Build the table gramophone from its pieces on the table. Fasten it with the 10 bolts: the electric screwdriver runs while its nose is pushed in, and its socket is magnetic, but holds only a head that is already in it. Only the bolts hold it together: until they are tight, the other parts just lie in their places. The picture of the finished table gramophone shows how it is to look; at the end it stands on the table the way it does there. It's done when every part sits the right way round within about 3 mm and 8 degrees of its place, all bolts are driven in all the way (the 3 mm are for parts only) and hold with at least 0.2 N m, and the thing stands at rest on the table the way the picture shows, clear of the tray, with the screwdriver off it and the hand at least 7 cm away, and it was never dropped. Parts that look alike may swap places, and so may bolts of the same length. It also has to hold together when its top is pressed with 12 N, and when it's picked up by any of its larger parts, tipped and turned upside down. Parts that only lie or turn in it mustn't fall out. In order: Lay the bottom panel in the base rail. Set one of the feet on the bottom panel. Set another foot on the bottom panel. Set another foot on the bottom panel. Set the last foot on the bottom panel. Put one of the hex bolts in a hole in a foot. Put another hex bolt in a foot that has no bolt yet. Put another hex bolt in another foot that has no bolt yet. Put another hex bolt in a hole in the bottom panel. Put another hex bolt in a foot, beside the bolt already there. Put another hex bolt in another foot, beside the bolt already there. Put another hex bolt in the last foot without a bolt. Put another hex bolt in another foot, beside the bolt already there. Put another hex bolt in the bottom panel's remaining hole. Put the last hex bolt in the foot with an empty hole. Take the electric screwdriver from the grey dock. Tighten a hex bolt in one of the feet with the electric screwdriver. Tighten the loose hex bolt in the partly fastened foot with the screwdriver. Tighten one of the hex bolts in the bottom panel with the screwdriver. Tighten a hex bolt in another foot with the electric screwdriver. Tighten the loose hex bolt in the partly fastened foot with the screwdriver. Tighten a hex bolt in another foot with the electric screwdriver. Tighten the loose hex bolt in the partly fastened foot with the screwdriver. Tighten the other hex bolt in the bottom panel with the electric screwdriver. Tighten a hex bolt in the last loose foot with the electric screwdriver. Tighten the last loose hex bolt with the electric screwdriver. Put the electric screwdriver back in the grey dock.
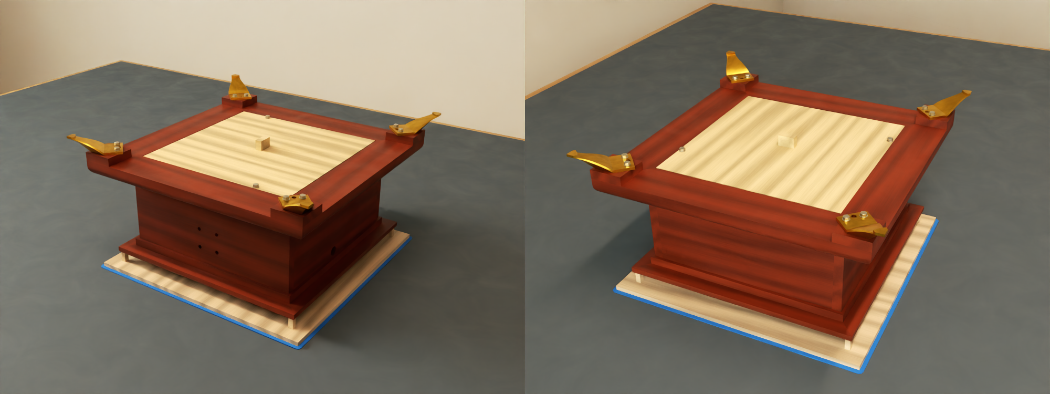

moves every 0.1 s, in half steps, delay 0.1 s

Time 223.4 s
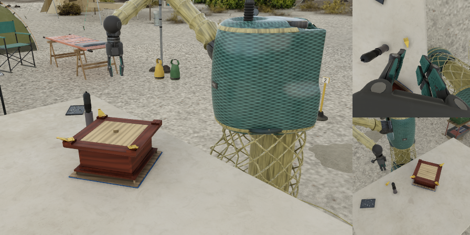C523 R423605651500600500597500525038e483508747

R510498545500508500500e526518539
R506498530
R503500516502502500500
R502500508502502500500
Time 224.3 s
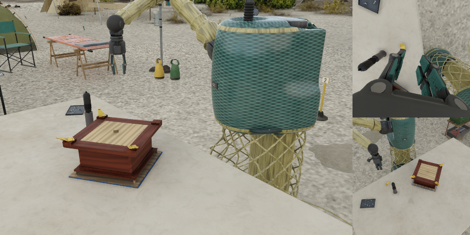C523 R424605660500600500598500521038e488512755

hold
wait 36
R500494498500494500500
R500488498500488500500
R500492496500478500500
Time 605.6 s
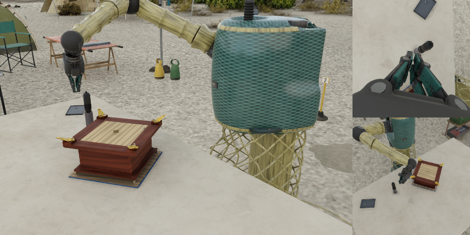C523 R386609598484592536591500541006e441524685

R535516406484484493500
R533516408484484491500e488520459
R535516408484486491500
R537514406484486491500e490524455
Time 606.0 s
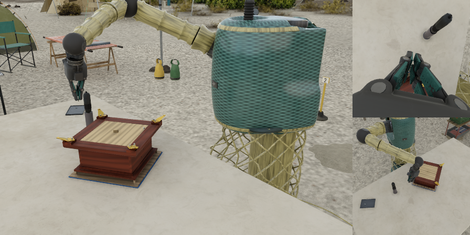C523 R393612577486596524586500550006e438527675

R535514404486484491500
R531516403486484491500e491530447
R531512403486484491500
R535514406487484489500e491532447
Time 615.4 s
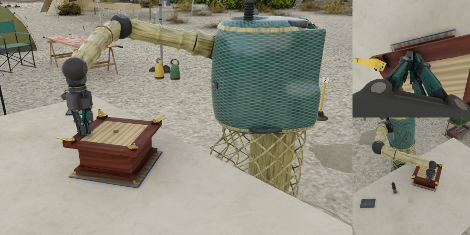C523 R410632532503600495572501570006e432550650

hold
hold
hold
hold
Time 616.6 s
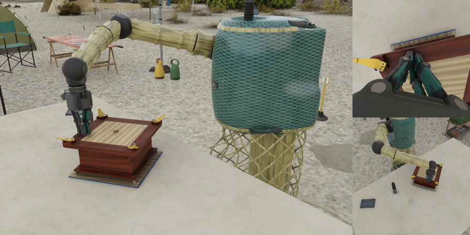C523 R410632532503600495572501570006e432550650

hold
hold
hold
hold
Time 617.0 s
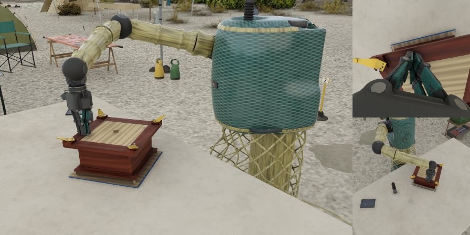C523 R410632532503600495572501570006e432550650

hold
hold
hold
hold
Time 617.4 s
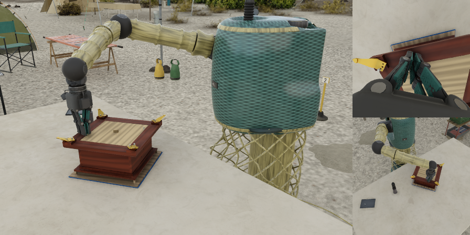C523 R410632532503600495572501570006e432550650

hold
hold
hold
hold
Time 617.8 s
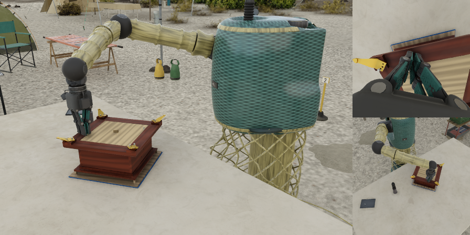C523 R410632532503600495572501570006e432550650

hold
hold
hold
hold
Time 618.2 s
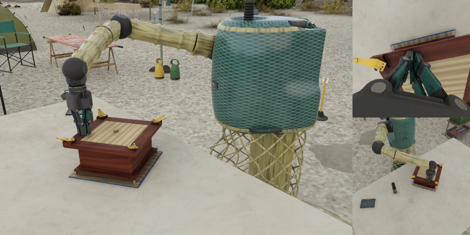C523 R410632532503600495572501570006e432550650

hold
hold
hold
hold
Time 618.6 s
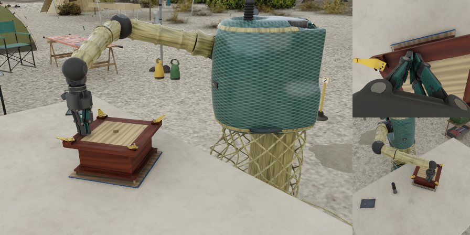C523 R410632532503600495572501570006e432550650

hold
R502502500500500502515
R502502500500500502506
hold
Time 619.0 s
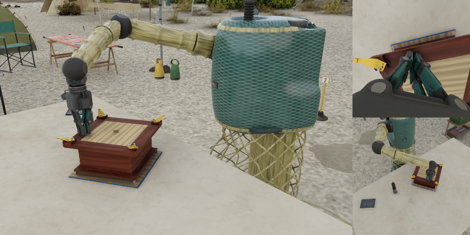C523 R410632532503600495572501570009e432550650

hold
hold
hold
hold
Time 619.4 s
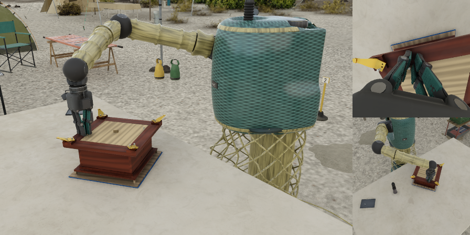C523 R410632532503600495572501570012e432550650

hold
hold
hold
hold
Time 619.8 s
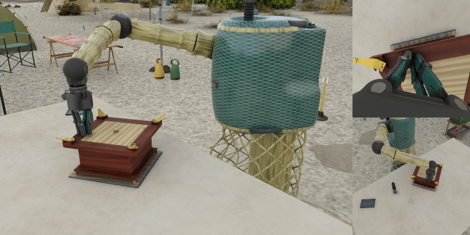C523 R410632532503600495572501570012e432550650

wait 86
R500496500
R500484500
R498468502
R495452512502502500500e503478512
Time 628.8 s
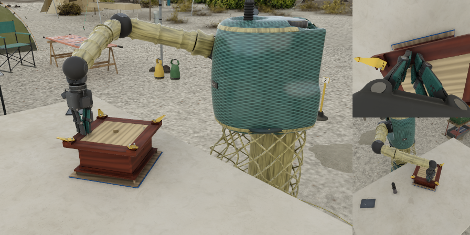C523 R410630532503600495572501570012e432549650

R491446528504506502500
R482450545504512504500
R477458563506518504500e505468550
R474470583508522504500
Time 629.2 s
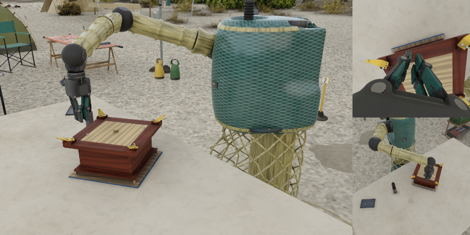C523 R407619540500600498576502565012e433542655

R469480595510524507500e505472566
R467482596510524507500
R467486596512524505500e507476562
R465488598512526505500
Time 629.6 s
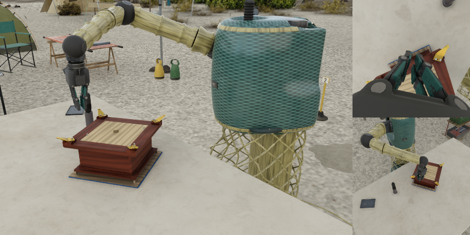C523 R401615560496600504586502551012e435536669

R465490598512526505500e509482561
R463488600512526505500
R463488598512526503500e511488553
R463488596512524503500
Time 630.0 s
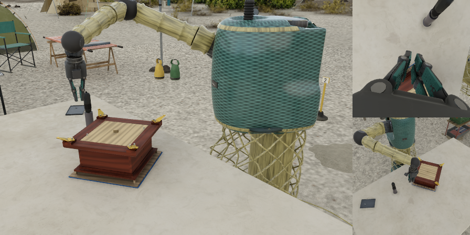C523 R393613582494599513594501533012e437531683

R463488596514524503500e512492547
R465486596514526503500
R465486596512526503500e512492545
R463486596512526503500
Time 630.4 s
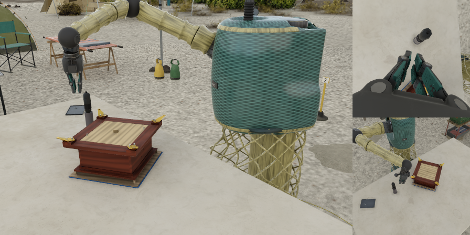C523 R386610603496597522599501515012e440529694

R463492596514526501500e508498536
R461500592514524501500
R461514590514524499500e503512528
R465530590512524499500
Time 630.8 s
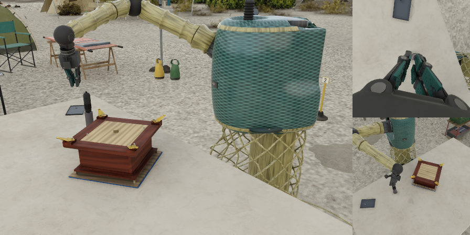C523 R378609623501595531600501496012e443528702

R467546590512524499500e497526528
R465552588512522499500
R463554586512522499500e493532518
R466554582510522499500
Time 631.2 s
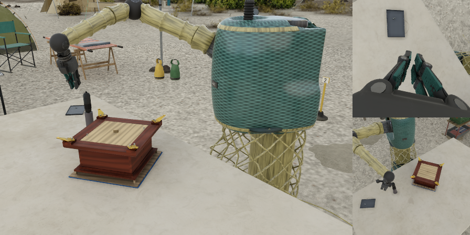C523 R370619643509592538598500478012e442533708

R468554582510522499500e491534514
R468554580510520499500
R470560581510520497500e490540507
R470558579510522497500
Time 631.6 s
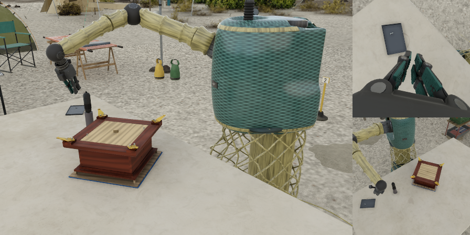C523 R364631661517589542593500463012e440540711

R470558581510522497500e488544503
R468552582510520497500
R467554586510520497500
R468556584508520496500e486552497
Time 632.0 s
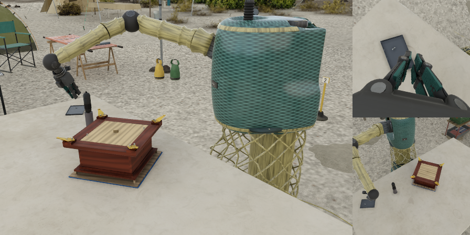C523 R357643680528585545585500448012e438550712

R470556579508520496500
R476552567506516496500
R483544549506512498500
R490534530504506500500e494536494
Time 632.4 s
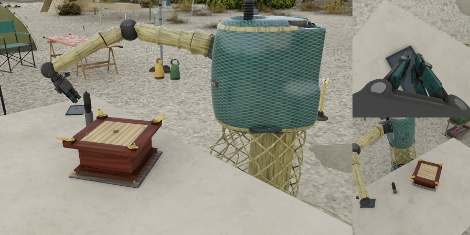C523 R351655696537582544577499436012e435561710

R497526514502502500500
R500516506
hold
hold
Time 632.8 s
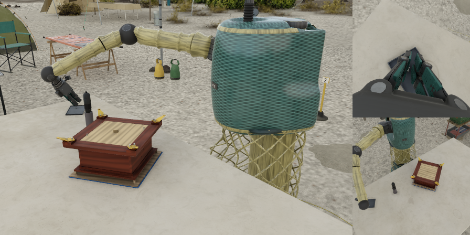C523 R350660699539581544576500435012e434567708

hold
hold
hold
hold
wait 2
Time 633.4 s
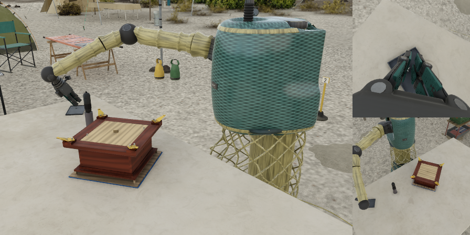C523 R350660699538581544576500435012e434567708

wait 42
R500500498504502496500
R500502498513502491500
R498504494519500485500
R496506492521500485500
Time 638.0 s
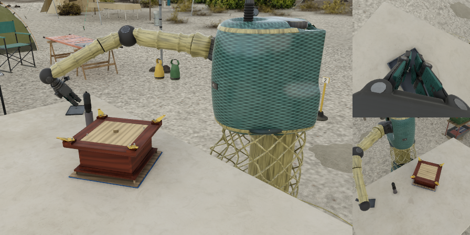C523 R350661699542576549575500434012e432568705

R498506494521500485500e482536425
R498508496521500483500e484540417
R496506494517500487500
R496506494e494520458
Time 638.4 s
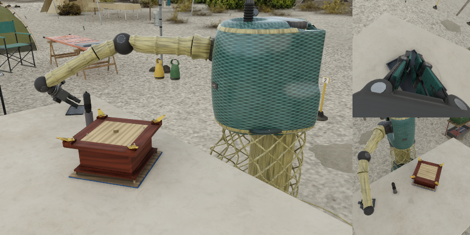C523 R349662698551563558575500434012e428577689

R500510500
R500504500
R502506500
hold
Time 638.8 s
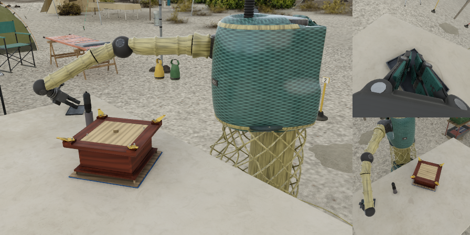C523 R349664698552561560575501434012e427580684

R500500500500500500488
hold
hold
hold
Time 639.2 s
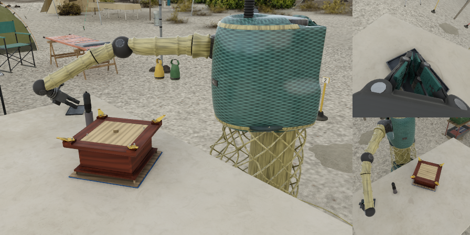C523 R349664698552561560575500434006e427580683

hold
hold
hold
R500500500
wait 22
R500488498
R502472494500498502500
R505456484498496502500e502436498
R511446475498494504500e503416486
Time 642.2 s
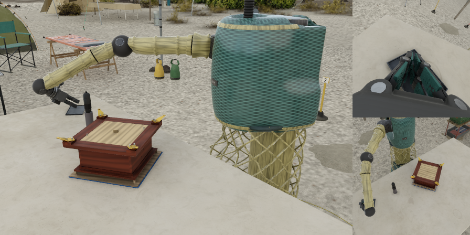C523 R349662697552561560575501434006e427577684

R514442459496492506500
R521444449494490506500e513402487
R521434437492486508500
R526432423491484510500
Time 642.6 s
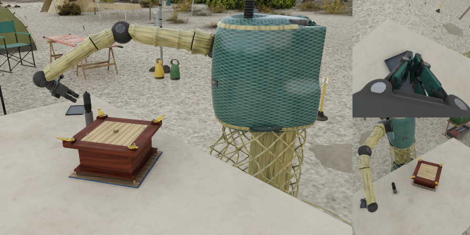C523 R352650689545565561580502439006e429557682

R524430415491482510500
R522432415490482507500e524418495
R522434419490482507500
R522436421490482507500e526432495
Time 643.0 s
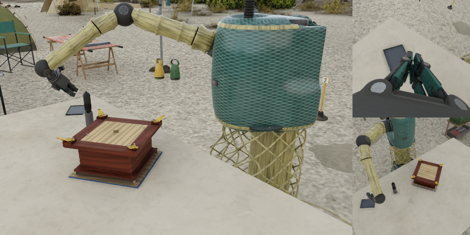C523 R357636672532571563587504451006e434536679

R522434417490480507500
R522434415490480507500e528440491
R525434413490482507500
R526436415488482505500e526446493
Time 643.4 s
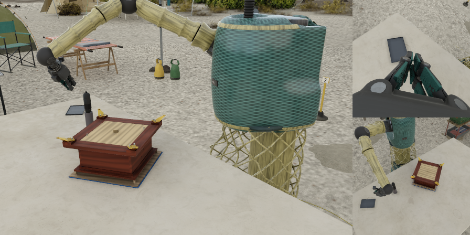C523 R361622655518577561593507464006e440522678

R529446413488480505500
R531458411486478507500e524458493
R531472405486476507500
R531484403486476505500e515476489
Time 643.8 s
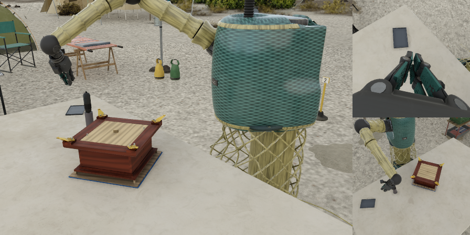C523 R367611636505583556597510478006e446511675

R531494405484476505500
R531504405484476503500e509490488
R531506405484474503500
R527506405484474503500e503498484
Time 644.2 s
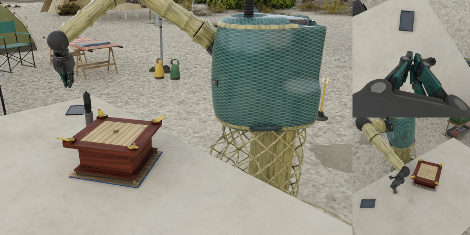C523 R373609615492588546599512495006e449507671

R529506403484474503500
R531510402482476503500e497504480
R531512400482474501500
R529510401482474501500e493510480
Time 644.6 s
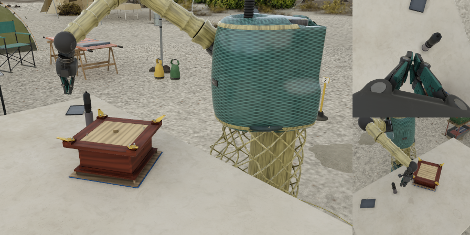C523 R379610594482593533598515512006e449506666

R529506403484474499500
R529506403484474499500e493514478
R529506401482474499500
R529508403482474499500e489522477
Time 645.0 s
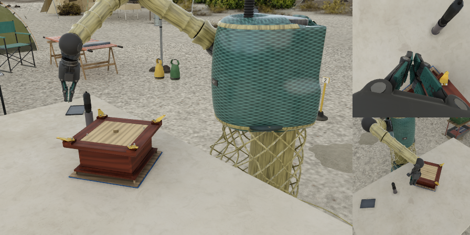C523 R385612572477596518594517529006e448508660

R527510403482474497500
R525512403482472497500e485532473
R525508403484472495500
R525508405484474495500e483536471
